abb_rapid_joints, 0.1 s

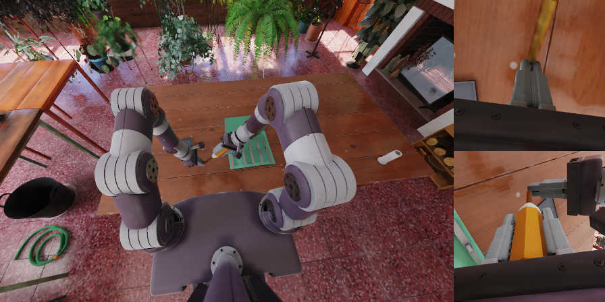R joints -6 6 55 96 70 42 -56, 373 -14 939, 1 64 -77, 0 77 64, 35. L joints -2 36 29 110 80 25 13, 372 88 838, 0 -41 -91, -100 0 0, 2. Torso joints 722. Base. Camera 9 -8 1581, 49 -6 -87, -12 -99 0
T_ROB_R: MoveAbsJ [-6.0,6.5,55.0,95.8,70.4,42.2,-56.2], vmax, fine, tool0;
T_ROB_R: g_MoveTo 35.2;
T_ROB_L: MoveAbsJ [-1.8,36.0,29.3,109.5,80.5,24.7,12.6], vmax, fine, tool0;
T_ROB_L: g_MoveTo 1.7;
Set_torso [721.8];
Set_base [0.0,0.0,0.0];

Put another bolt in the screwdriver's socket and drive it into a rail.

T_ROB_R: MoveAbsJ [-6.0,6.4,55.4,95.8,71.1,42.4,-56.7], vmax, fine, tool0;
T_ROB_R: g_MoveTo 25.2;
T_ROB_L: MoveAbsJ [-1.8,35.8,29.3,109.6,80.5,25.2,12.7], vmax, fine, tool0;
T_ROB_L: g_MoveTo 0.0;
Set_base [0.0,0.1,0.0];
